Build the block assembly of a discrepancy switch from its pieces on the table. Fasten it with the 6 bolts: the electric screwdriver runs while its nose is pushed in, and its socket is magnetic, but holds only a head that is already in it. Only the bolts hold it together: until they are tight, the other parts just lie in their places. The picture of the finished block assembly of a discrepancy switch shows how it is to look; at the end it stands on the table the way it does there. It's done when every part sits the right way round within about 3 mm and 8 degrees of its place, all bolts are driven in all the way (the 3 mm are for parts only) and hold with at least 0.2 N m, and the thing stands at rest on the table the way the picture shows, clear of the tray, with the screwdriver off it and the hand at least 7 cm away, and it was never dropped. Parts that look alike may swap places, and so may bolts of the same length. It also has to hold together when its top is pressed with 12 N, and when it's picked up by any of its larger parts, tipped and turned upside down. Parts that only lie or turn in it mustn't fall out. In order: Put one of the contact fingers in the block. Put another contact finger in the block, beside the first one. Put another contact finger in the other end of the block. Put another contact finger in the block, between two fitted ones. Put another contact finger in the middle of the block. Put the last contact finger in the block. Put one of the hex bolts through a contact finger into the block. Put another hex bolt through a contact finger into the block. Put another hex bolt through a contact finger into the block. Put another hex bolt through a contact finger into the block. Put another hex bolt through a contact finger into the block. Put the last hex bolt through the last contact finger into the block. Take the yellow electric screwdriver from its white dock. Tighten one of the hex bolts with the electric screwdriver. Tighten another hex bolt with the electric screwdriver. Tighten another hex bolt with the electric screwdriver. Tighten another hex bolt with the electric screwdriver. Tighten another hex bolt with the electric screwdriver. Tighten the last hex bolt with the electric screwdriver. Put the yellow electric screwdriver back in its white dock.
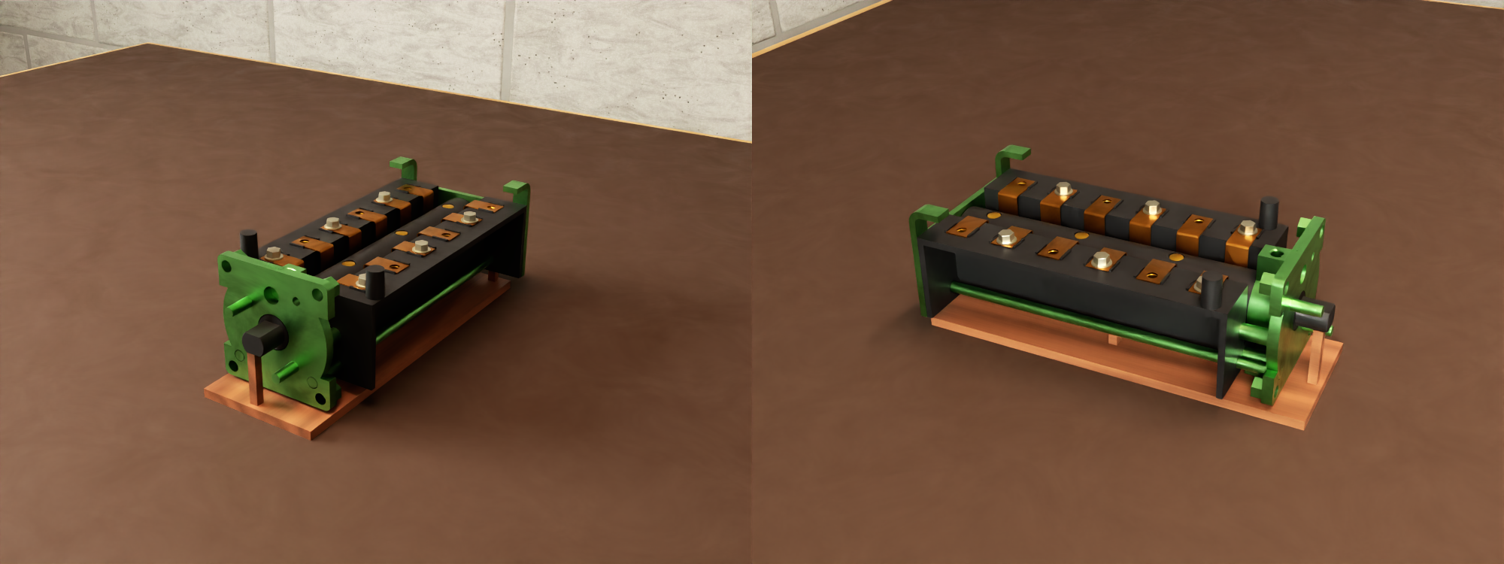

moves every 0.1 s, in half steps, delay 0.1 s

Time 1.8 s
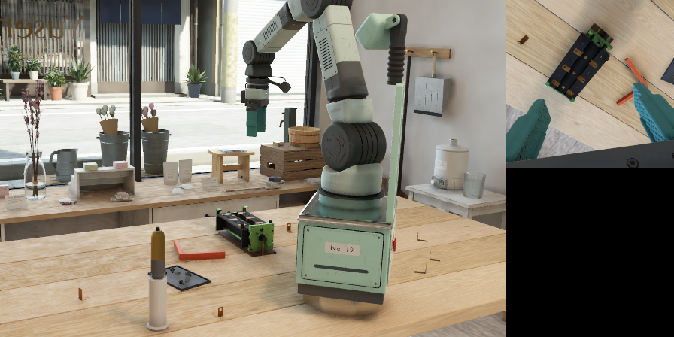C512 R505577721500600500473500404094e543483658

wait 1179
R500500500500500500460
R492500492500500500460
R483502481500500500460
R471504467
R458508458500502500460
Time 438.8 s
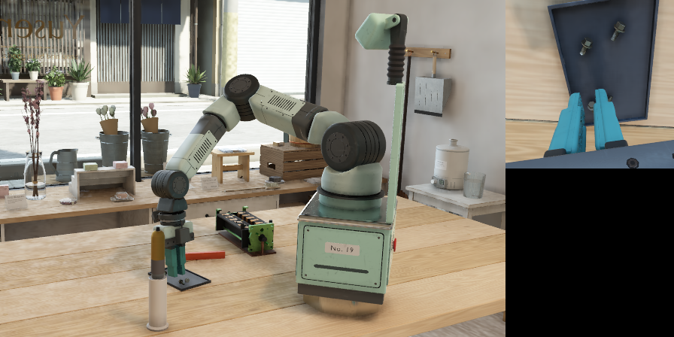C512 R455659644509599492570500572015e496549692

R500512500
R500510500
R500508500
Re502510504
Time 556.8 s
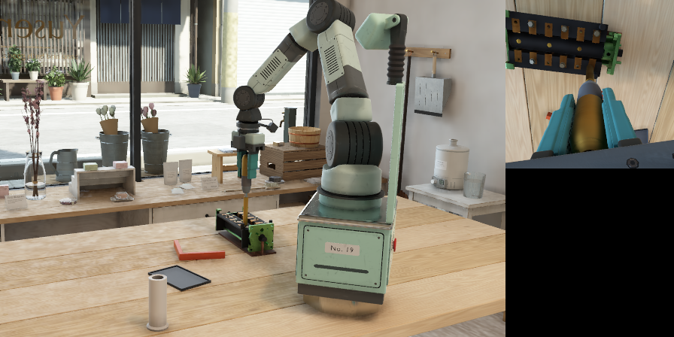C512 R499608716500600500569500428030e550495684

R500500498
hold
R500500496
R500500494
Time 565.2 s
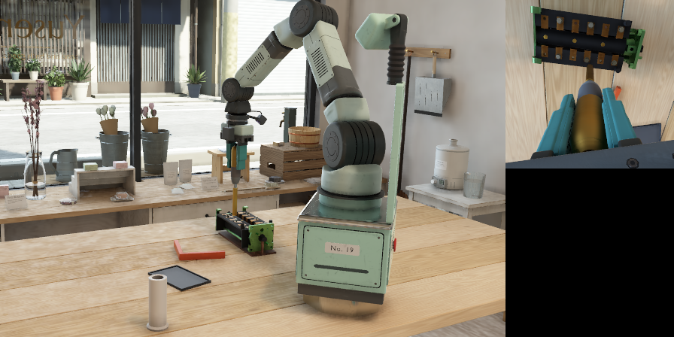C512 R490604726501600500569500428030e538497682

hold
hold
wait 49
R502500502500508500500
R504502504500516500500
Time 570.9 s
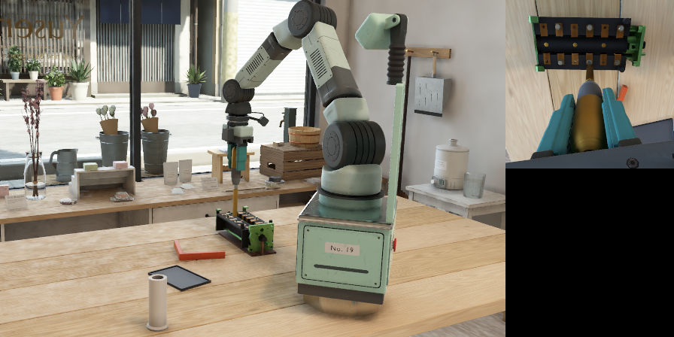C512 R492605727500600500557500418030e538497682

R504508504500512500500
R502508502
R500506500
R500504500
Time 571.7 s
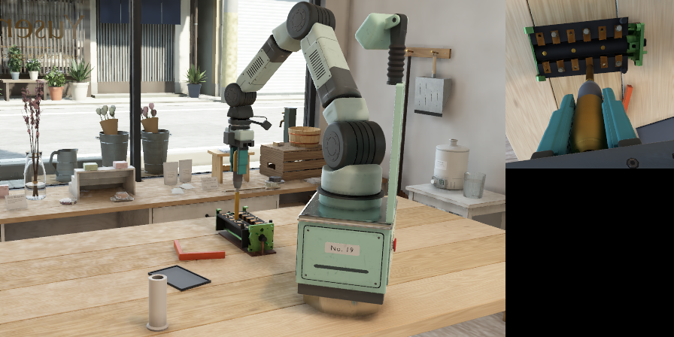C512 R492608728500600500552500414030e537498683

hold
hold
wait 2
R500500502
R498502502
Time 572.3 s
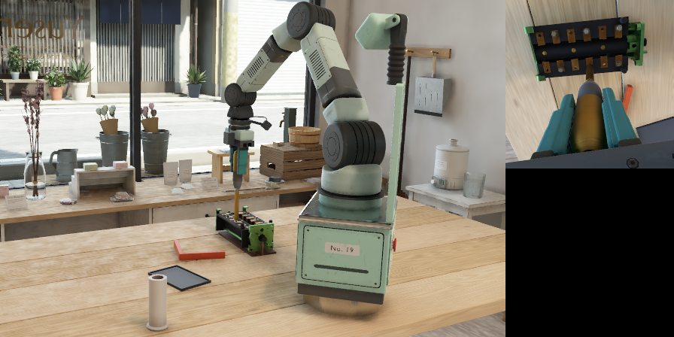C512 R492608728500600500552500414030e537498683

R498502502
R500502502
R498500502
R498500504
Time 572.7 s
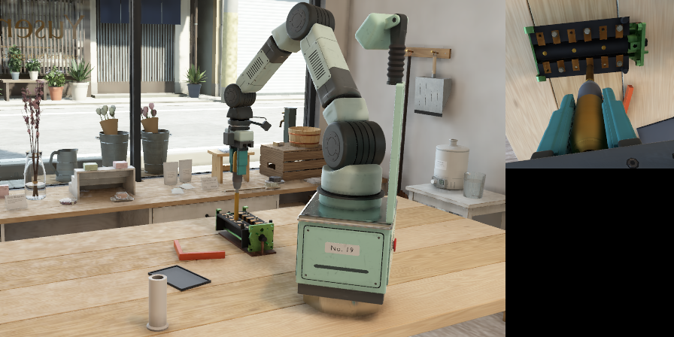C512 R492608728500600500552500414030e537498684

R498502504
R498502502
R498506502
R498504502
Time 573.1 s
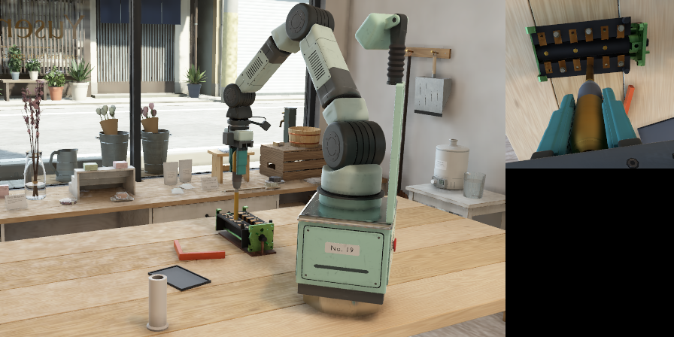C512 R492608729501600500552499414030e536499684

hold
R498502500
R500502500
hold
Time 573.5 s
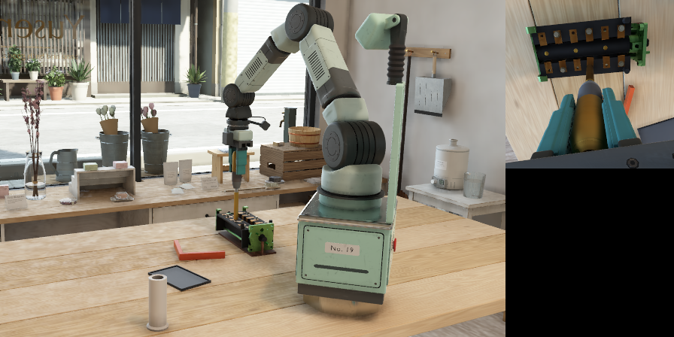C512 R492608729501600500552499414030e537499684

hold
hold
hold
hold
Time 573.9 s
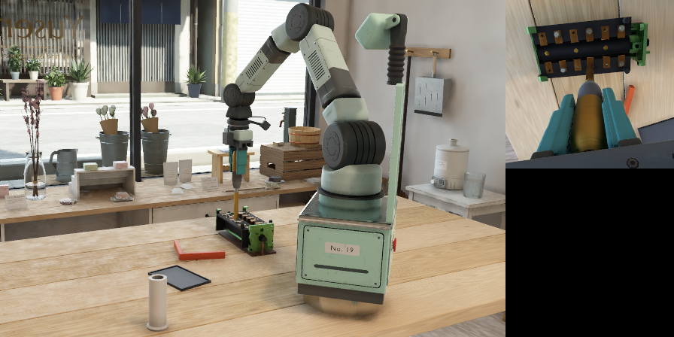C512 R492608729501600500552500414030e537499684

hold
R500502500
R502502502
hold
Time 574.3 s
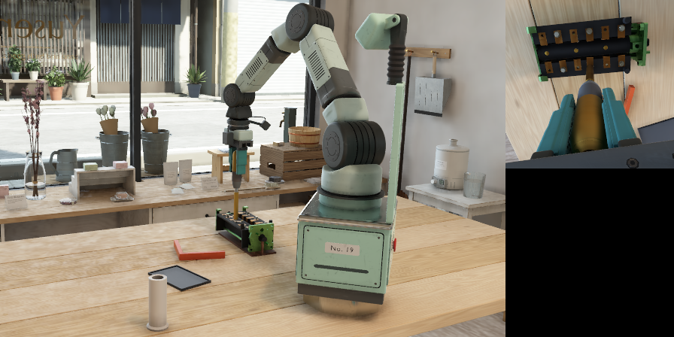C512 R492608729501600500552500414030e537499684

R502502502
hold
hold
hold
hold
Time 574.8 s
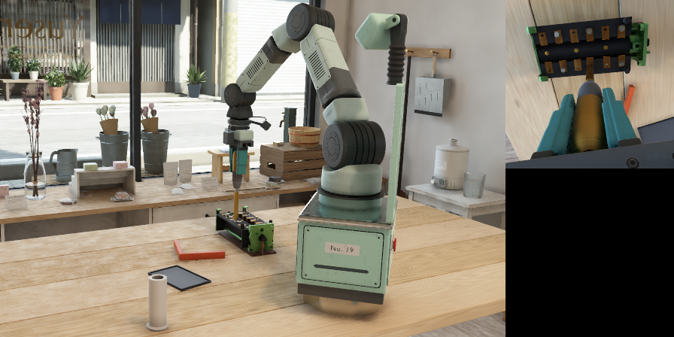C512 R492608730500600499552500414030e537499684

hold
hold
Re488498492
hold
R502502498
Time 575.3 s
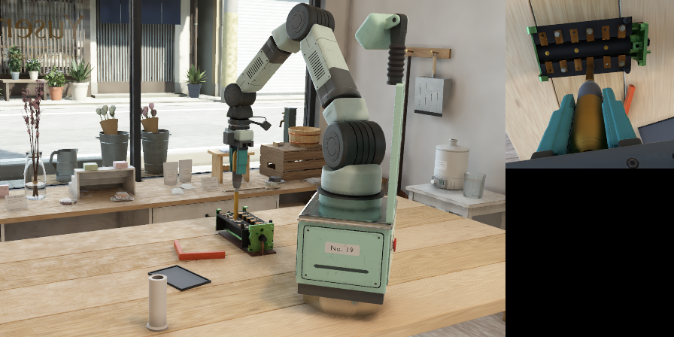C512 R492608730500600499552499414030e536498683

R502502498
R502502498
R502502496
R502500496
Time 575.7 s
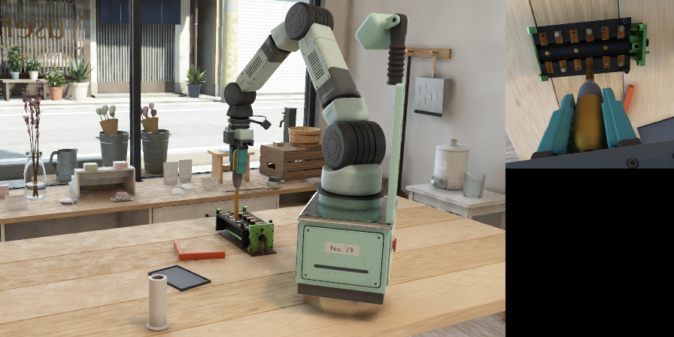C512 R492607729500600500552500414030e536498683

R502502494
R502502492
R502500492
R502500498
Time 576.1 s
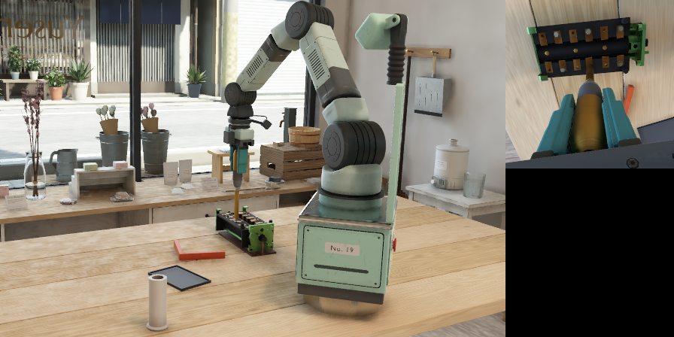C512 R492607728500600500552500414030e536497682

R502498502
R502500504
R498500504
R496500502
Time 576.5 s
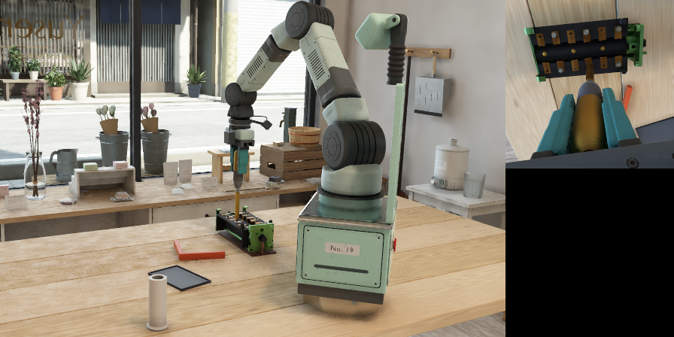C512 R493608728500600500552500414030e536498682

hold
R498500498
R498500496
R500500498
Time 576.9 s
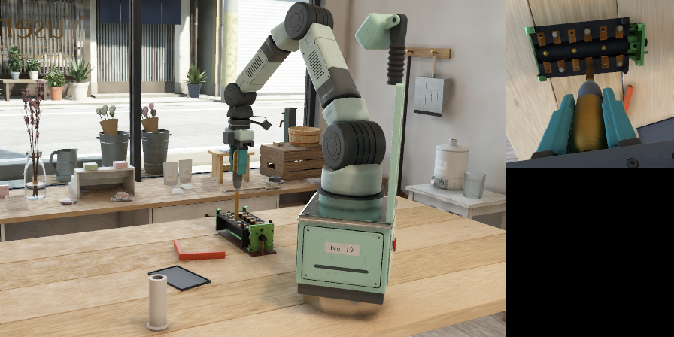C512 R492608728500600500552500414030e536498682

R502500500
hold
hold
hold
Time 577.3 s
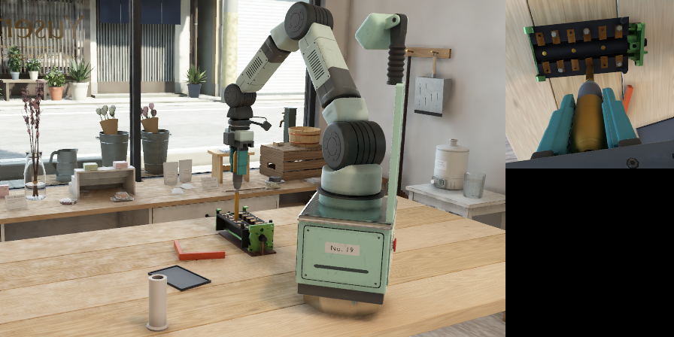C512 R492608728500600500552500414030e536498682

hold
Re494498494
R500500502
R500504502
R500508500
R500510500
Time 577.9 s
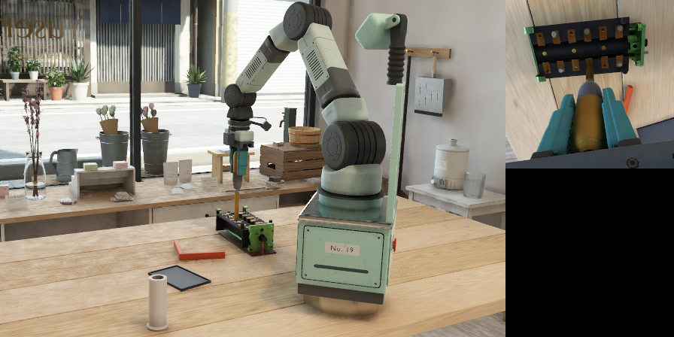C512 R492609728500600500552500414030e535498682

hold
hold
hold
hold
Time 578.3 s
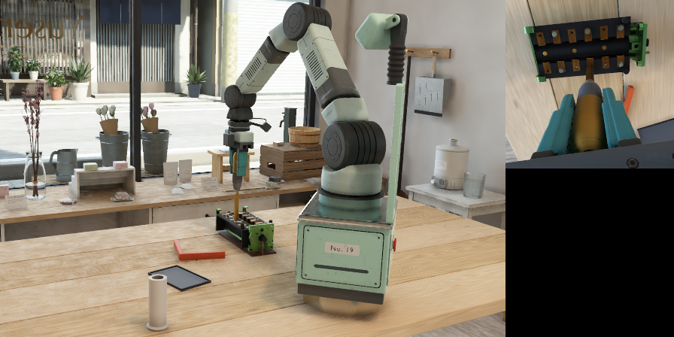C512 R492609729500600501552500415030e535498682

R502510496
R502510496498502500500
R502508498
hold
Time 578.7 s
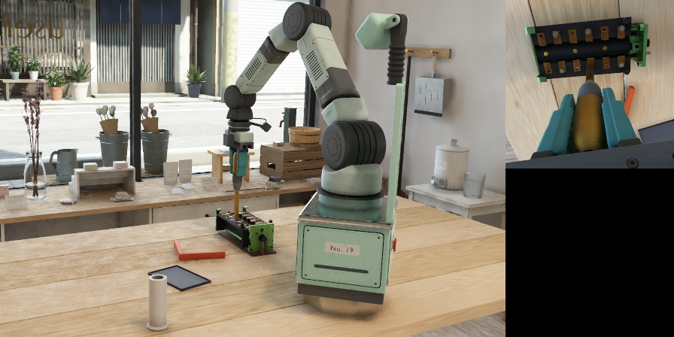C512 R492609729500600501551501414030e535498682

hold
hold
hold
hold
hold
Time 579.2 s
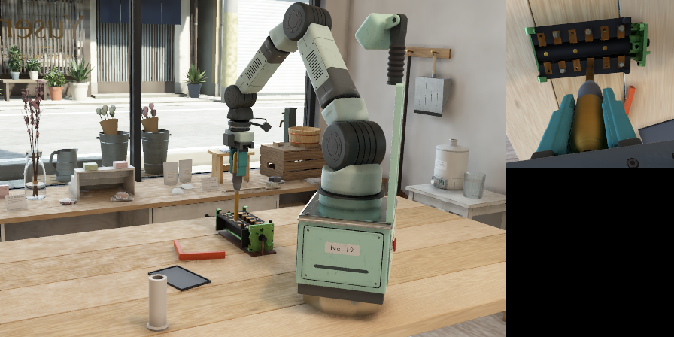C512 R492609729500600501551501414030e535498682

hold
hold
hold
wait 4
R502510496
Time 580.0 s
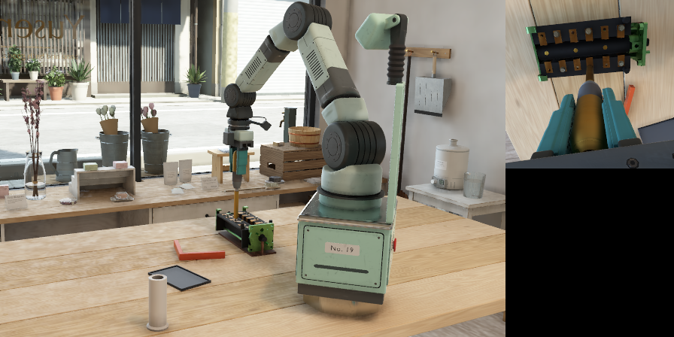C512 R492608729500600501551501414030e535498682

R502504496
R502502496
hold
hold
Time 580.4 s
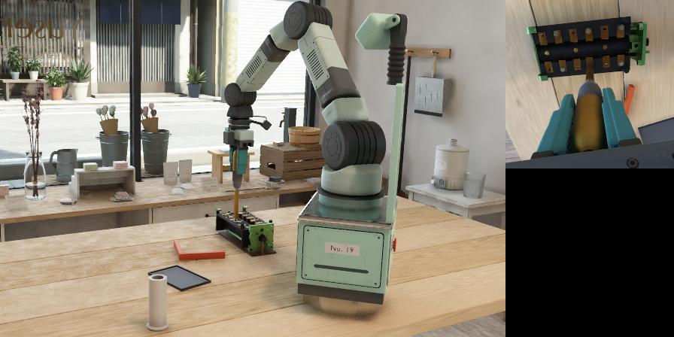C512 R492608729500600501551501414030e535497681

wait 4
R502504498
R502504496
R504502494
R504502492
R506502494
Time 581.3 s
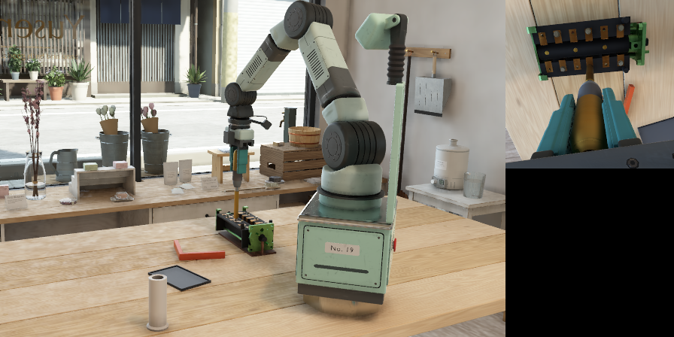C512 R492608728500600500551500414030e535497681

hold
R502498502
R498500504
hold
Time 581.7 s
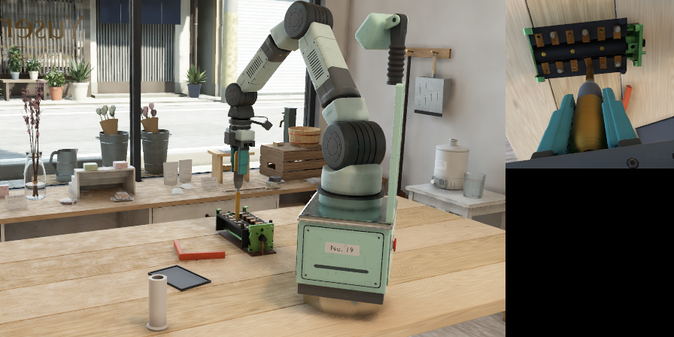C512 R493608728500600500551500414030e535497682

R496500500
R496500498
R498502496
hold
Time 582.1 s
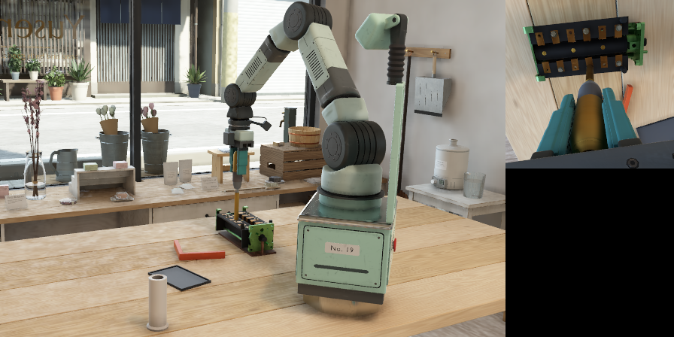C512 R492608728500600500551500414030e535497682

R502500500
hold
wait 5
R500502502
R500506504
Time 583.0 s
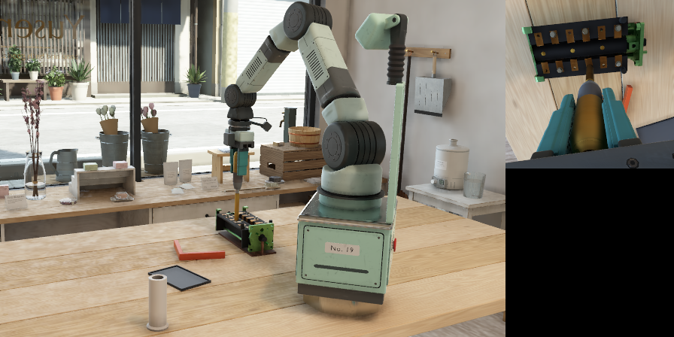C512 R492609728500600500551500414030e535498682

R500510504
hold
hold
hold
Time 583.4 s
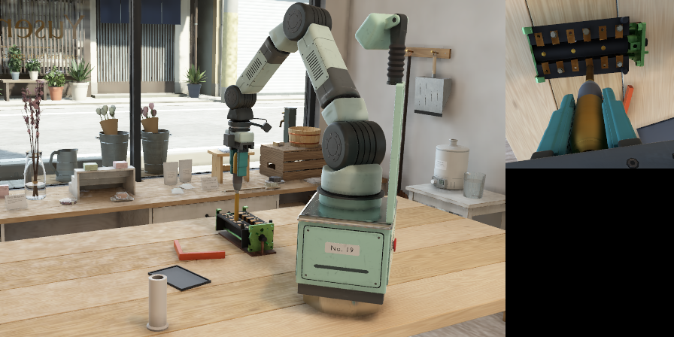C512 R492609728500600499551500414030e535498683

R500506500
hold
R500508500
hold
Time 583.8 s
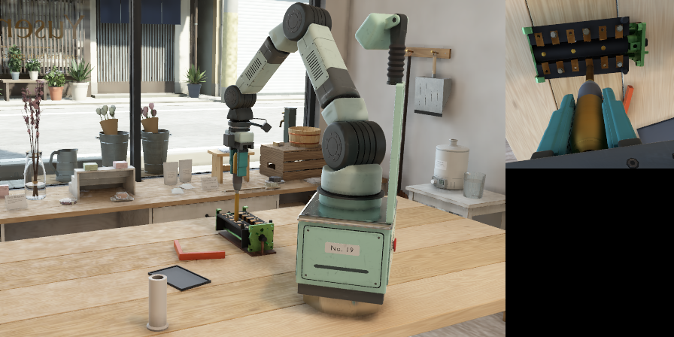C512 R492609728500600499551500414030e535498683

hold
hold
R500506500
hold
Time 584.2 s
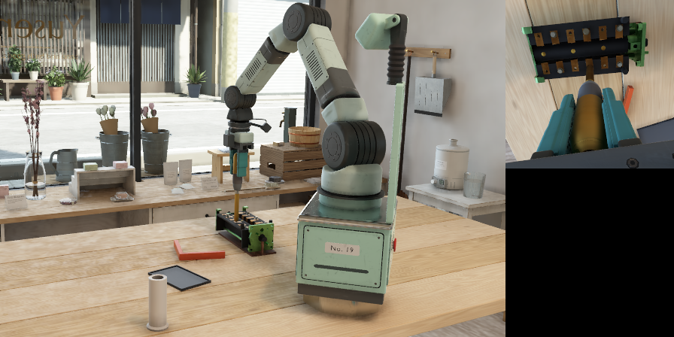C512 R492610728500600500551499414030e535498683

R500508500
hold
hold
hold
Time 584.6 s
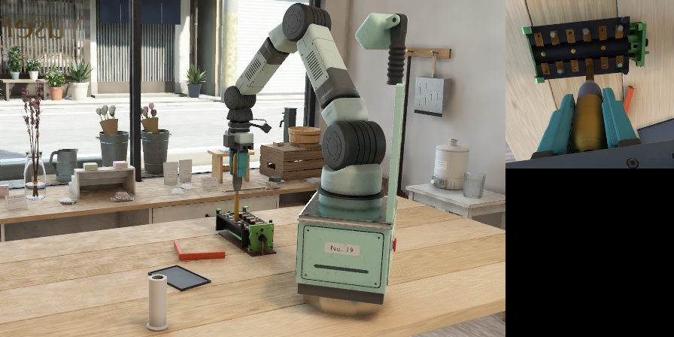C512 R492610728500600500551499414030e534498683

hold
hold
hold
hold
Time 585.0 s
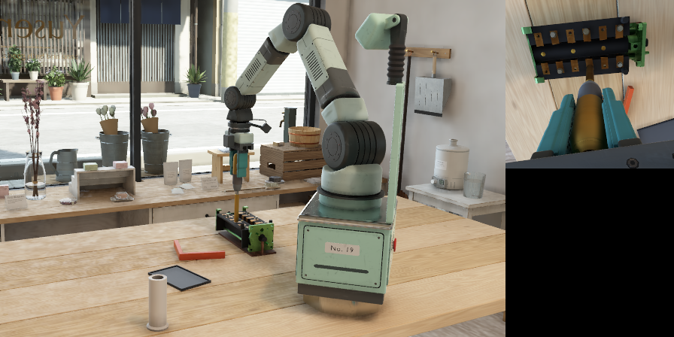C512 R492610728500600500551499414030e534498683

Re490500496
hold
R500506500
hold
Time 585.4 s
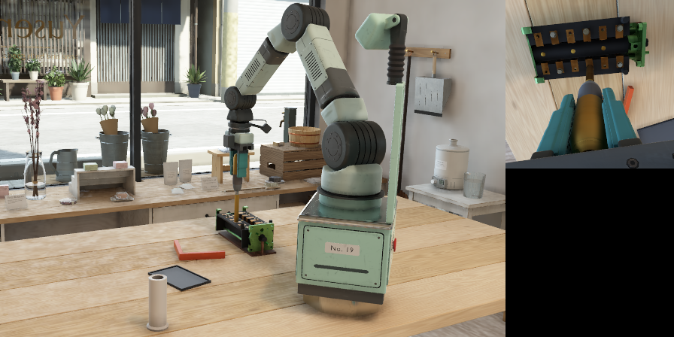C512 R492610728500600500551499414030e533498682

R500508500
hold
hold
hold
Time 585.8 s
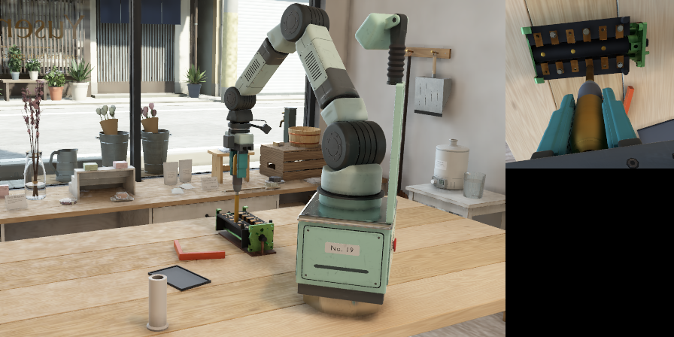C512 R492611728500600500551499414030e533499682

hold
R502508500
hold
hold
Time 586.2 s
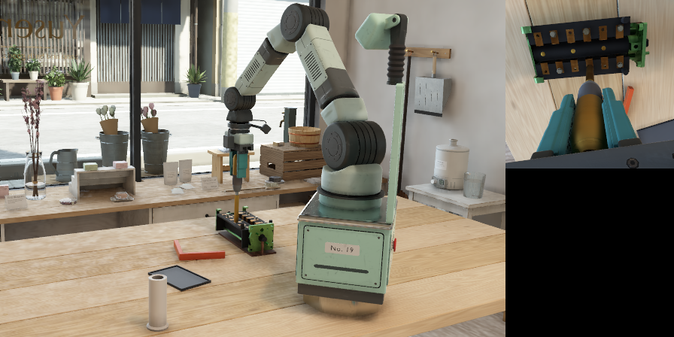C512 R492611728500600500551500414030e533499682

hold
hold
R500508500
hold
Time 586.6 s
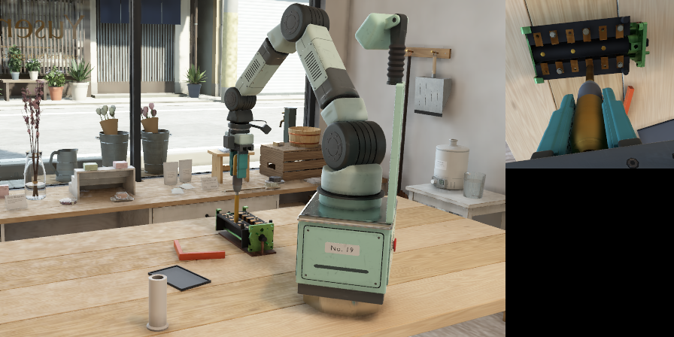C512 R492611728500600499551500414030e533499682

hold
hold
hold
hold
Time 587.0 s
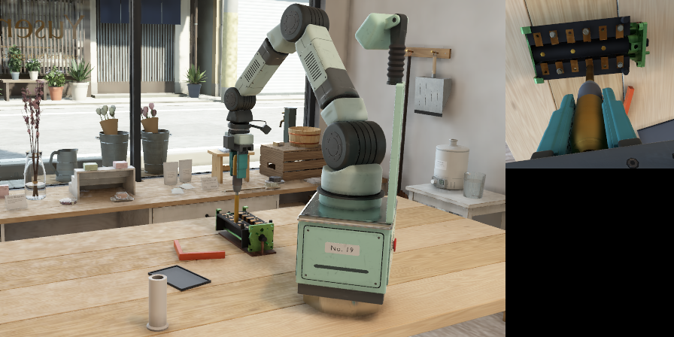C512 R492611728500600499551499414030e533499682

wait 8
R502504500
R502494500
R498482502
R492470510
R483462523
